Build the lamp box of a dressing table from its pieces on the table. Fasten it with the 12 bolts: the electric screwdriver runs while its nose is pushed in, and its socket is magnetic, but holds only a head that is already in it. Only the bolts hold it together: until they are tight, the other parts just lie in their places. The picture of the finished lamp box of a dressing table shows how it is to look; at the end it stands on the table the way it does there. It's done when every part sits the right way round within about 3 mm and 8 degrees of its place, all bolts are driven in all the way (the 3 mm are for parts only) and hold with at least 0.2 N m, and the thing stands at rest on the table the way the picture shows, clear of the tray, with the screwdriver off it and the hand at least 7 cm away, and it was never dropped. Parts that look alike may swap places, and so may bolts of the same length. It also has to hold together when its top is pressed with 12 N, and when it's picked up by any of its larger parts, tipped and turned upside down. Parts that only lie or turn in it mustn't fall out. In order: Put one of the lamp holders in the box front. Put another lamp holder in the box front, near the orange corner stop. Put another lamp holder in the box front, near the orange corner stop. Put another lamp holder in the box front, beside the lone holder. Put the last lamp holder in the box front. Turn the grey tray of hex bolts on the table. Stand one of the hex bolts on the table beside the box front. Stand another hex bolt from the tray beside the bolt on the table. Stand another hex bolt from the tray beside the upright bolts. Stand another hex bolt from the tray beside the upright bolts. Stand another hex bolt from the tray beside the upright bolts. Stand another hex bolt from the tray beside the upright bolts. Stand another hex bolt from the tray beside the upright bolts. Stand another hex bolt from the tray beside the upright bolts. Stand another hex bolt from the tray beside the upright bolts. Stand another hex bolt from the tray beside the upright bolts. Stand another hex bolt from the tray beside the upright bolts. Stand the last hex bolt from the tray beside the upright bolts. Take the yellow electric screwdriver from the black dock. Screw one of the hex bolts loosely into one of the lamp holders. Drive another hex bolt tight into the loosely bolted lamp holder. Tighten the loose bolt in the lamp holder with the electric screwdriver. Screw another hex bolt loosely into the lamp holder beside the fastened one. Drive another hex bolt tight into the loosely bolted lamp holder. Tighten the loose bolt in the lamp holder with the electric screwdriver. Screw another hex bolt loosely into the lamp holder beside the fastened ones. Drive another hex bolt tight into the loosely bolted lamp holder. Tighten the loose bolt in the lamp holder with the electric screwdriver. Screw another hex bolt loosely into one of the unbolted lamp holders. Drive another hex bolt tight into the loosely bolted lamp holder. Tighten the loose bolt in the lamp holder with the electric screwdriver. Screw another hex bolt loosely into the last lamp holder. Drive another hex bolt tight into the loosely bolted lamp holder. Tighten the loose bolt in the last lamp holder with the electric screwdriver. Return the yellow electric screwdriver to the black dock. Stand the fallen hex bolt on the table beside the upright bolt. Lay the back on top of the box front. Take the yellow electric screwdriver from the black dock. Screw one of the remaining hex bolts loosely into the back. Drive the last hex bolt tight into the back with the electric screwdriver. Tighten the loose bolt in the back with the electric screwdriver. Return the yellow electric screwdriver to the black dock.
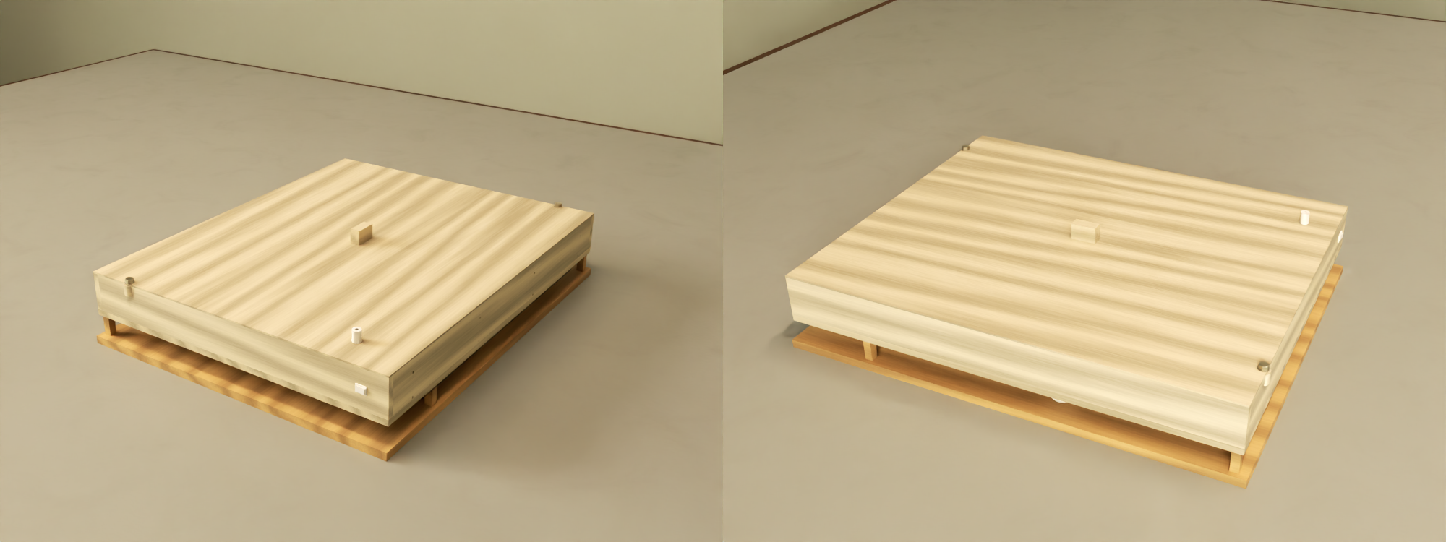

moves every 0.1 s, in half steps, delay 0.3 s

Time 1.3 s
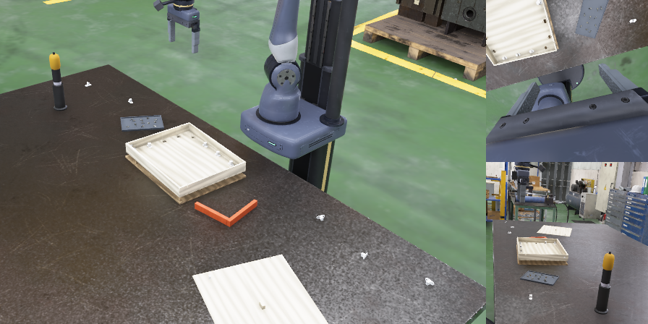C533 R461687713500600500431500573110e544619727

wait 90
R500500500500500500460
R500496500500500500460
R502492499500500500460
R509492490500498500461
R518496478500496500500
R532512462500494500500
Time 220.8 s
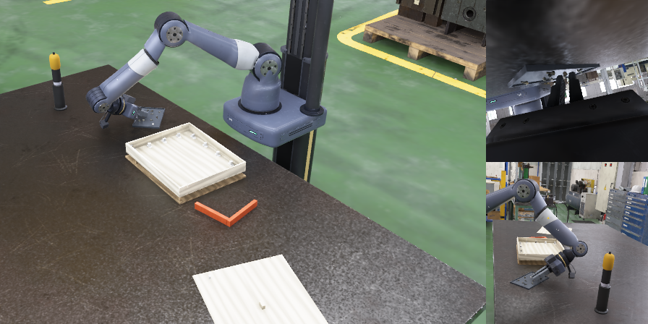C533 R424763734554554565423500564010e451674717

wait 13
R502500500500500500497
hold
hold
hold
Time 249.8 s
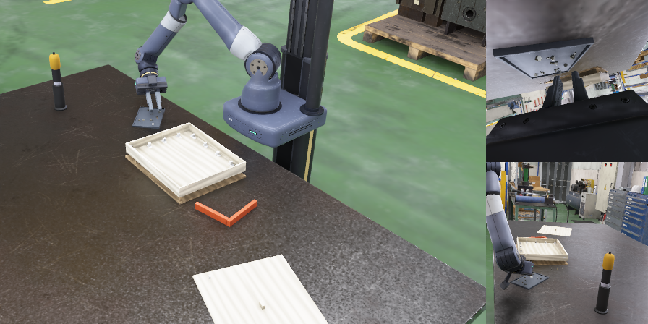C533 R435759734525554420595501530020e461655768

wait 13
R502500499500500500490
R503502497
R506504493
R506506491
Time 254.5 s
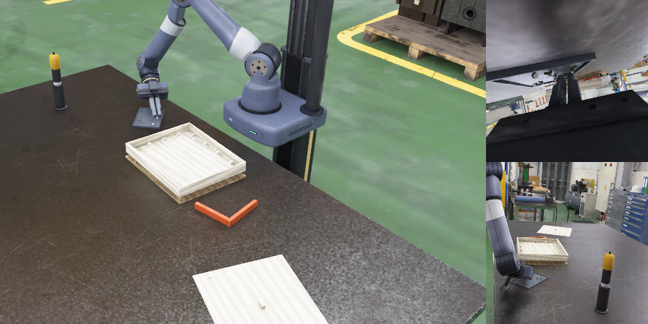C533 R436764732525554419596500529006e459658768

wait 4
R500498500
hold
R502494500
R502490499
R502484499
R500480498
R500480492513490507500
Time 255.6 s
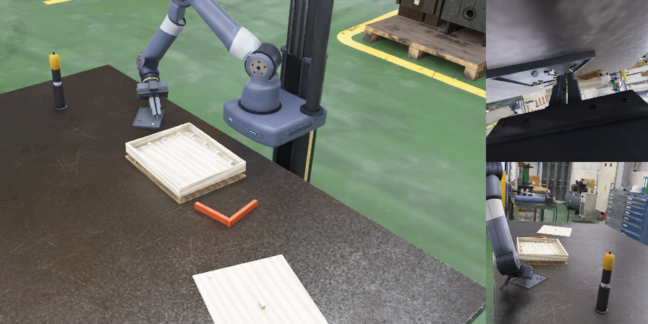C533 R436763732525554419596500529006e460657768

R499482479529476517500
R499488469536468523500
R500494467539466526500
R498498467539464528500
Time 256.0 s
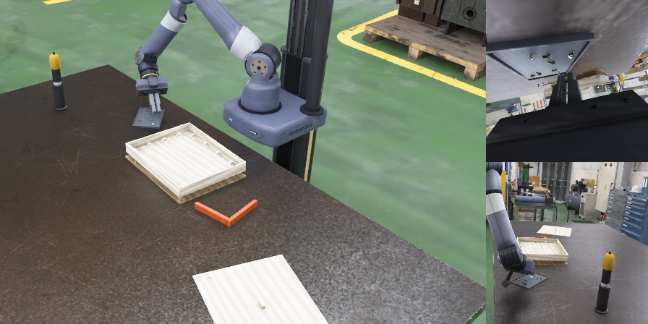C533 R436759731527560425594502535006e462653765

R498498465538462530500
R498500465536462529500
R499500463534460531500
R499502463529460532500
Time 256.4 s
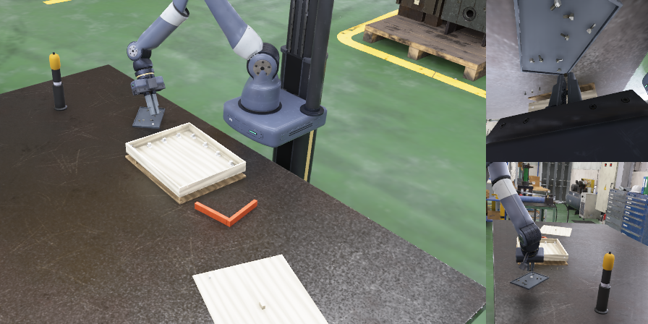C533 R435758724529584453580505559006e469643750

R497500460526460535500
R499502461524458537500
R500502459522456536500
R498502456518456535500
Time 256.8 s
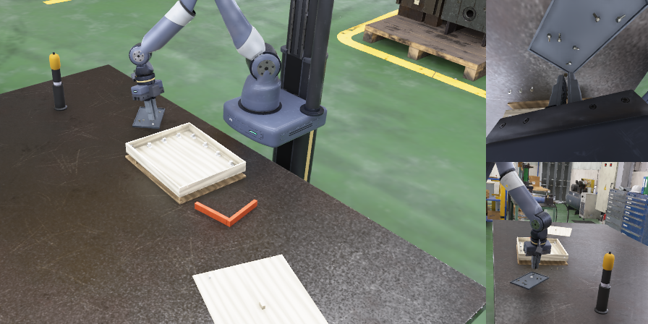C533 R435759715517597483558505582006e477637737

R497504454514454536500
R496506456510454533500
R498508458507456531500
R500514465503466523500
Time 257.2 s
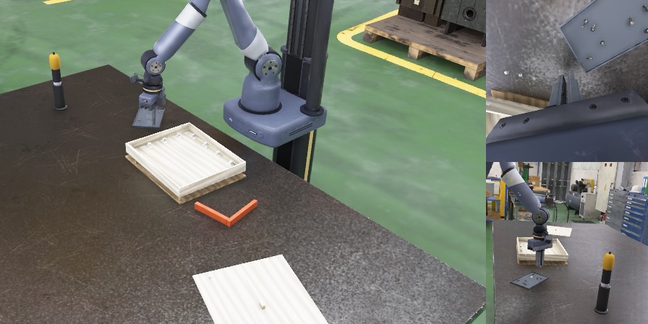C533 R434759706492600500526502596006e485634727

R501518478501478513500
R500518490501488506500
R501516496
R500512500
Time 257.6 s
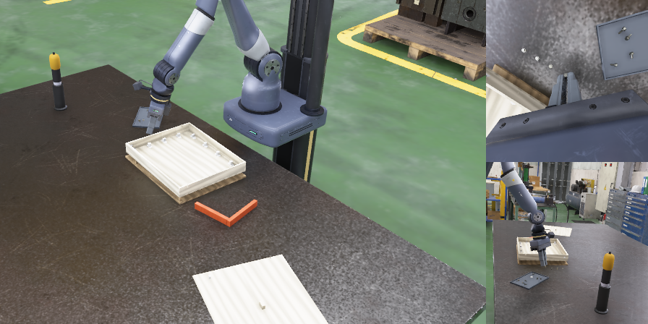C533 R433762697472596499497500600006e488633721

R500508502
hold
R500500502
hold
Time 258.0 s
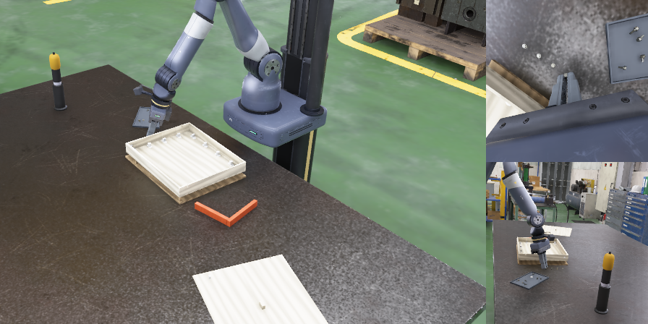C533 R433765696471596499494500600006e486635719

hold
R500500500
R500500500500500500510
hold
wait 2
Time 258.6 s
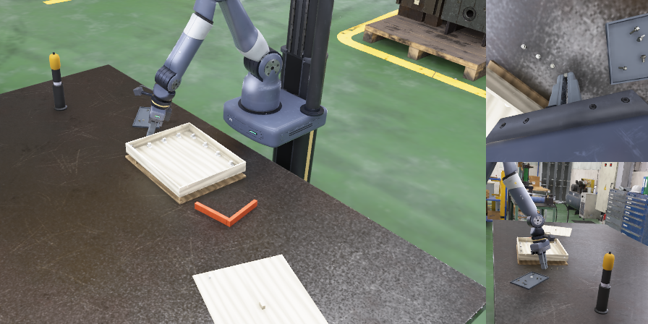C533 R433765696471596499494500600006e486636719

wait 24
R501498502
R501494502
R501486502499502498504
R503472505497508497500
R502468511494518492500
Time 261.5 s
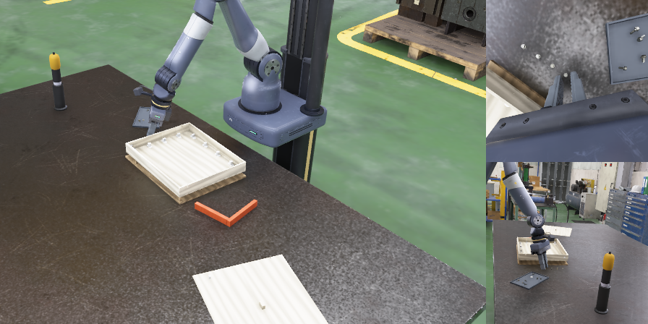C533 R433765696471596499494500600016e486636719

R501476521485536484500
R500488527479548476500
R499494529477552474500
R500496527476550474500
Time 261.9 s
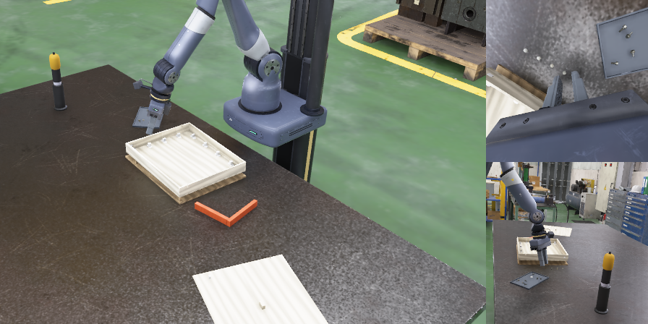C533 R434760698475597497505504600020e489633722

R500496527473550475500
R500498527471548475500
R500498525469548474500
R500498525467546474500
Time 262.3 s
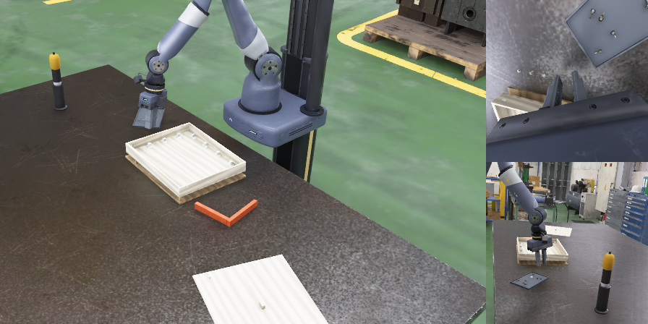C533 R433759704491599486544516588020e486633728

R500498525467546476500
R501498523466546477500
R501498523464546479500
R501498523462548478500
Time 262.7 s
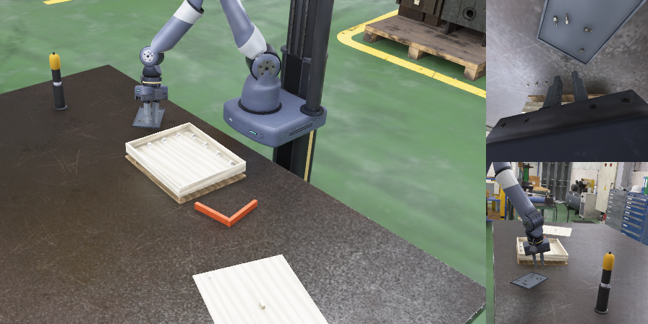C533 R434759709501593464576523561020e481634737

R501498523464546479500
R501500523463546481500
R501502523463548483500
R501502521465546483500
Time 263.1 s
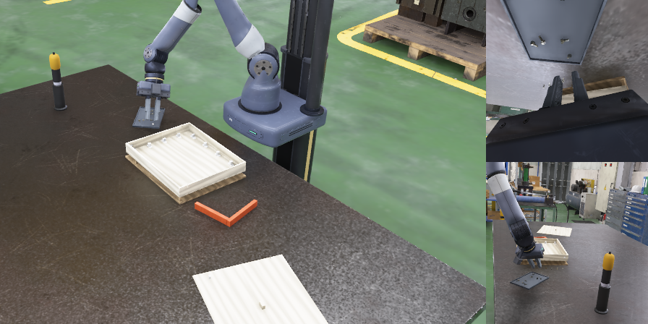C533 R434758714498580440595520524020e476637747

R502504519467544484500
R500506516472536487500
R500506510481522491500
R501506504491512496500
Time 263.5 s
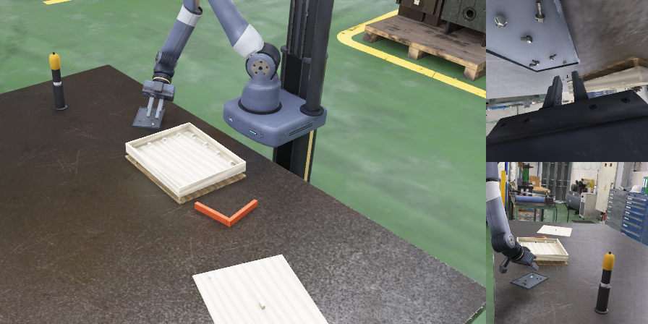C533 R434758719483562423599509486020e471642757

hold
hold
hold
hold
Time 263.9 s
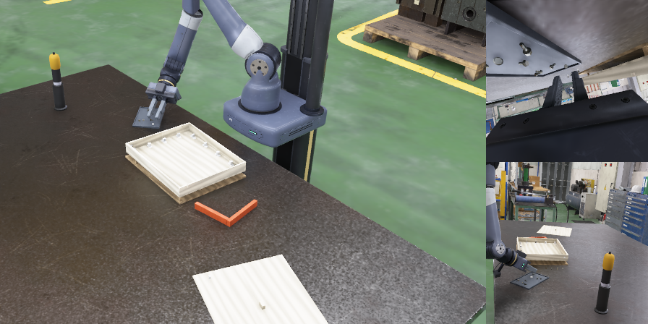C533 R434760721474554420595500470020e468646763

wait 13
R500500498500500500490
R499504494
R500508492
R502508490
R502508492
R501512496
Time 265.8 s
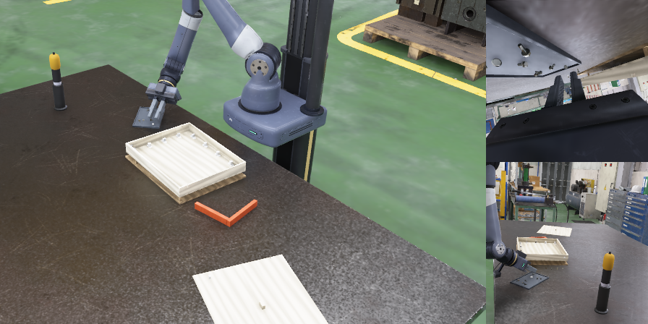C533 R434760720474554420595500470010e467646762

R500512498
R500508500
hold
R502500500
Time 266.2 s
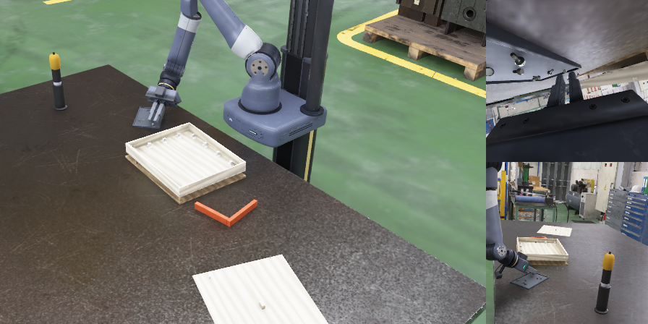C533 R434763719474554420595501470010e465648762

hold
hold
hold
hold
hold
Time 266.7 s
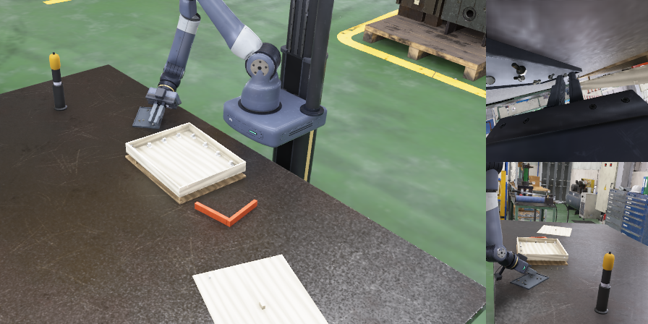C533 R434764719474554420595501470010e465649762

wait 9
R500500500500500500497
R500500500500500500507
R500500500500500500497
hold
hold
hold
hold
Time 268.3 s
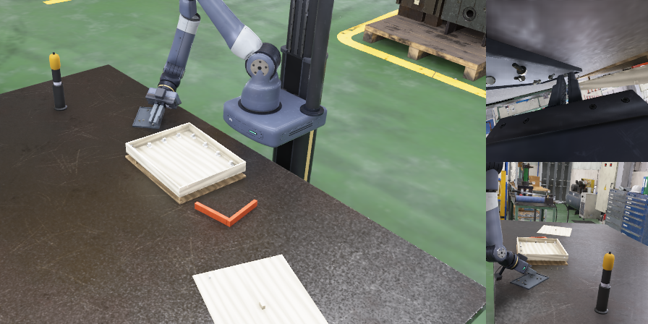C533 R434764719474554420595500470007e464649762

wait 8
R502498500
hold
R502496500
R500492500
R500486500
R500480498
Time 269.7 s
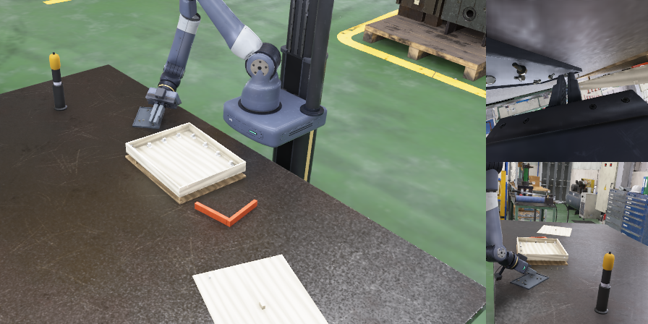C533 R434764719474554420595500470006e465649762

R499480496502492507500
R494482490511478521500
R491486486517466533500
R490490483518460537500
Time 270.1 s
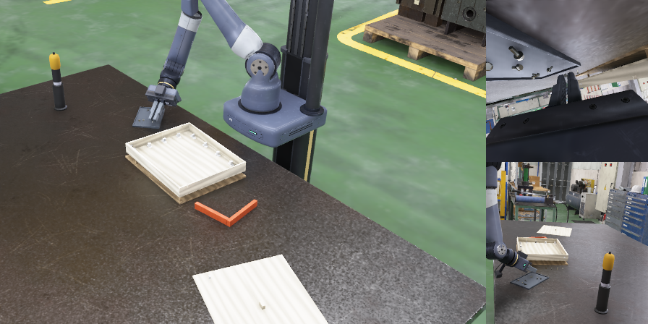C533 R434761719475554420596501471006e467647761

R488494483520456538500
R486498482520456538500
R486500480518456537500
R488500481516456535500
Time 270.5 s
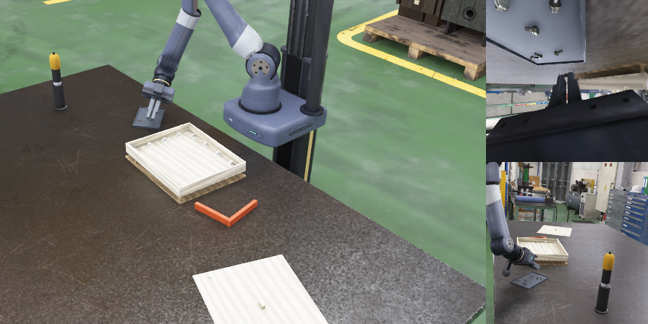C533 R431758716482559421596527498006e469644758

R488498483516456535500
R488498481516456537500
R488500481516456537500
R488502481516454535500
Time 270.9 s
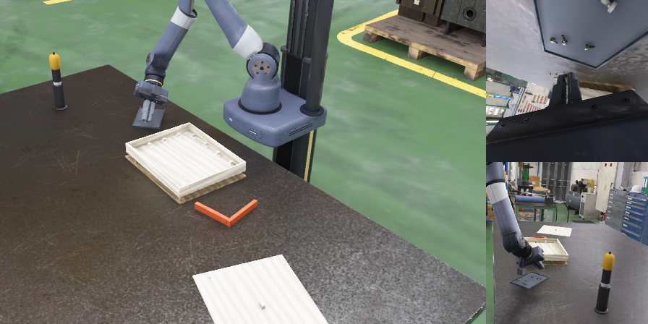C533 R428758712491566425580549534006e469643753

R488500481516452535500
R488500481514454534500
R488500483514454534500
R488502483514452534500
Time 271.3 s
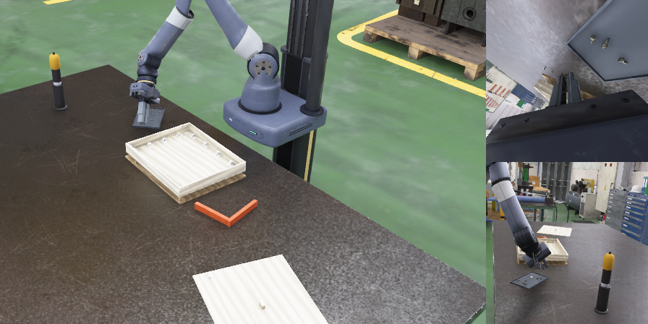C533 R425758707497573432548561563006e469643747

R486500482513452532500
R486500480513452532500
R488500481513452532500
R488500481513452532500
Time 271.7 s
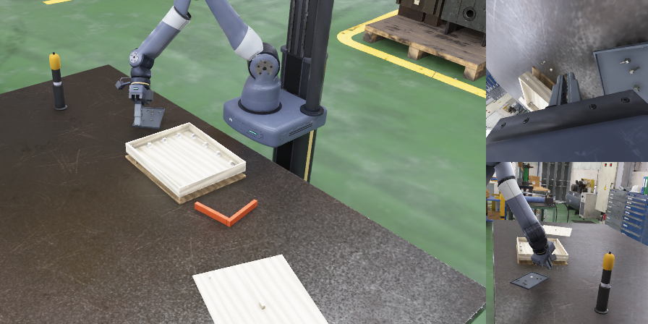C533 R422759703501580440505560580006e470642742

R486502480513450530500
R486502480513450530500
R486502480513448530500
R488500481512448528500
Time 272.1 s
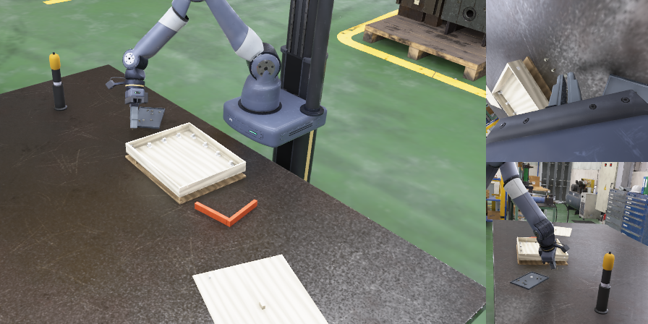C533 R419759699502586449462548579006e470642737

R488502481512450528500
R488502481514450528500
R488502481514450526500
R486504480512446526500
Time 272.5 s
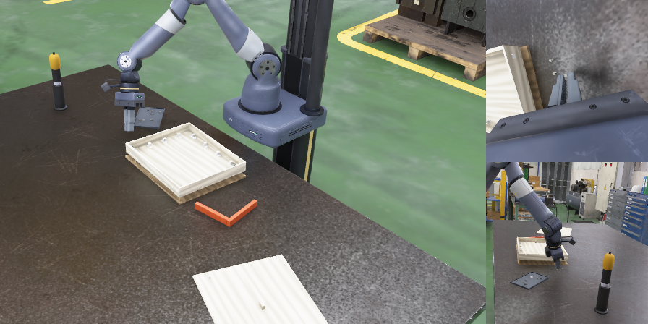C533 R416759694501591458425529560006e470643732

R488510483511452521500
R489516485510460517500
R494516490507474512500
R499514498503488505500
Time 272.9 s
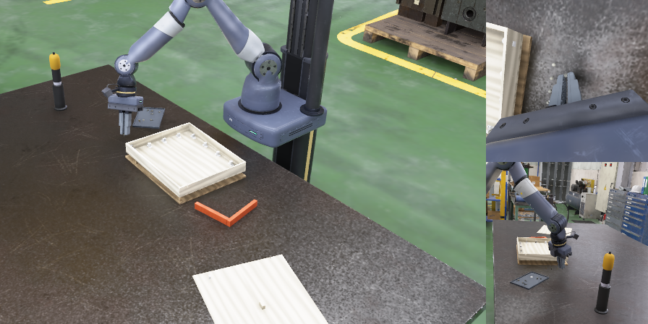C533 R413761690498594467404507528006e470644728

R502512500
R500510502500500500500
R500506502
hold
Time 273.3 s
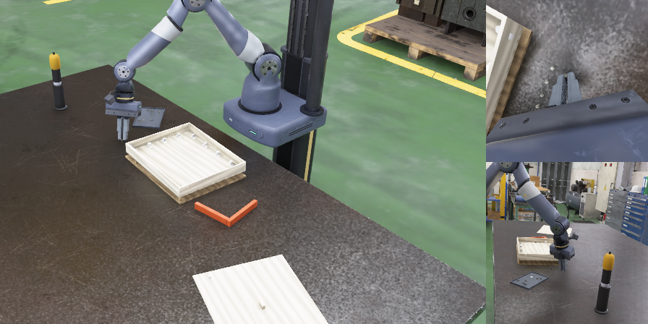C533 R412764688497596471401500511006e469646724

R502500500
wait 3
R502500500500500500510
hold
hold
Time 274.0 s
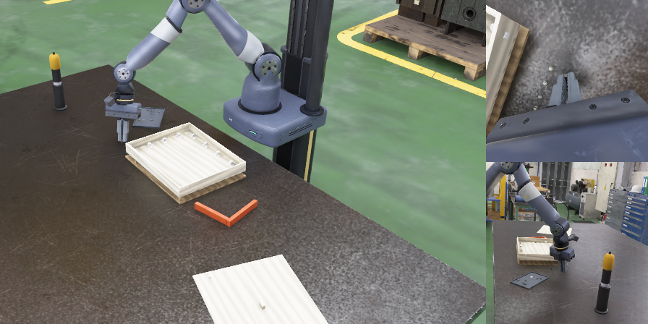C533 R412766688497596471401500512006e468647724

hold
hold
hold
hold
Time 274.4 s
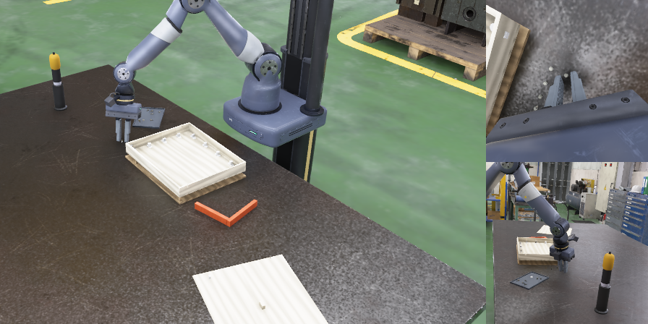C533 R412766688497596471401500511016e468647724

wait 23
R501494502
R501486502500500500504
R503474505500502498500
R507468514502508490500
R515474532508522475500
R520484546513534464500
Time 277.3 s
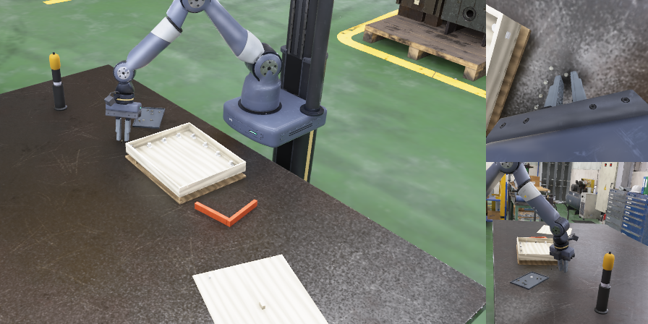C533 R412764688497596471401500512020e468647724

R521490548516538461500
R524494547520536460500
R526498547524536459500
R524498545528536461500
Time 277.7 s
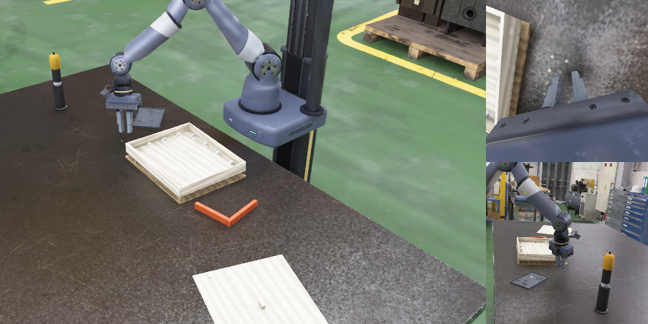C533 R415759695509597476405515527020e469645727

R524498545530534462500
R523496543531532464500
R520498544535530467500
R520498544539530466500
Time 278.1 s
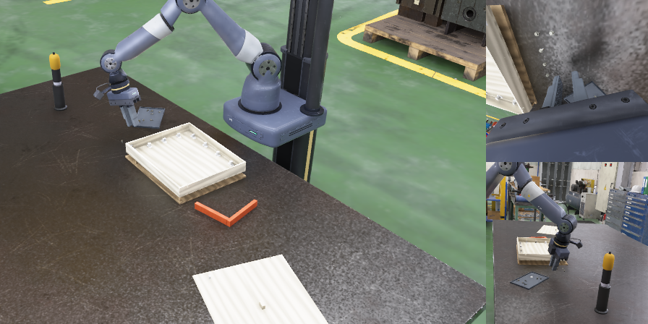C533 R420759705532594487424534556020e464650729

R521498540539528468500
R521498540540526469500
R521500540542526469500
R520502536542524471500
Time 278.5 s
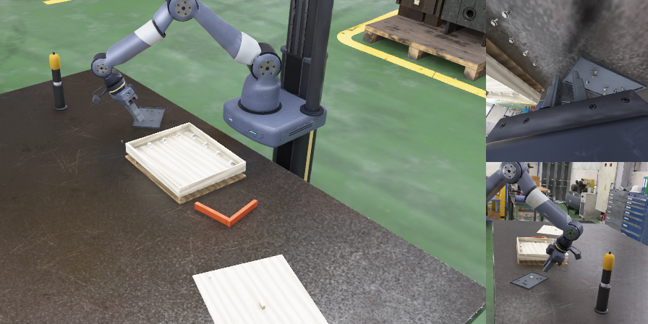C533 R424758714554584500450532580020e458657729

R517504533539518476500
R514506526531514481500
R511506515517508488500
R504506507508502494500
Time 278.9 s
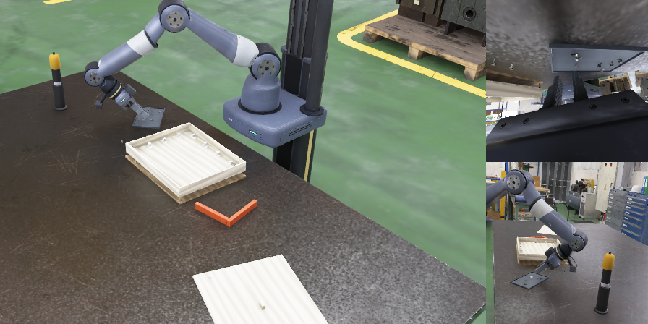C533 R428758723573567511474513596020e451667730

hold
hold
hold
hold
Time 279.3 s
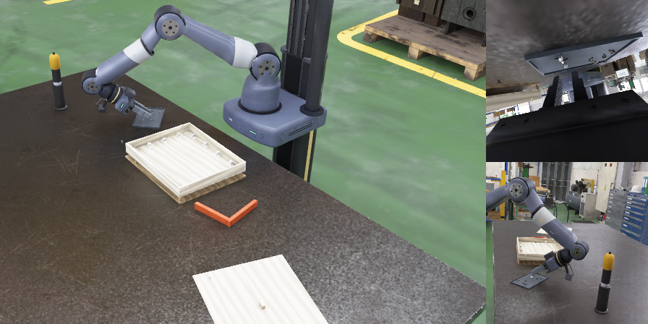C533 R430760726580557516481500598020e448674730

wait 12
R502500500500500500490
R506502501
R509504504
R511506505
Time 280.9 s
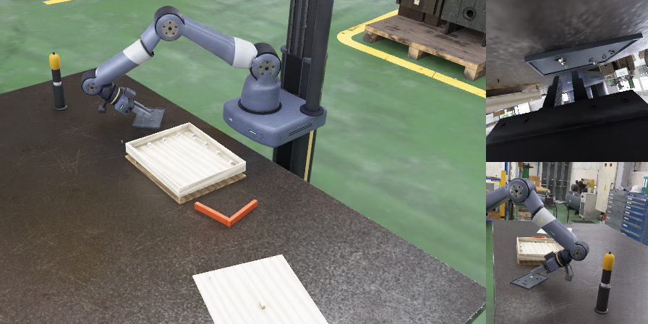C533 R430760726580557516480500598019e448674730

R511508505
R507510504
R503512503
R502512500
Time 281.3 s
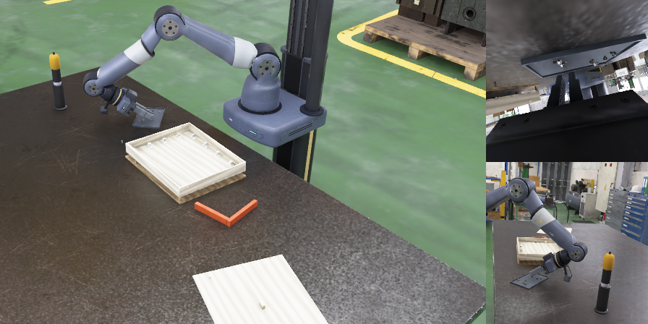C533 R432761727581557516480500598010e448674730

R502506500
R502502500
hold
hold
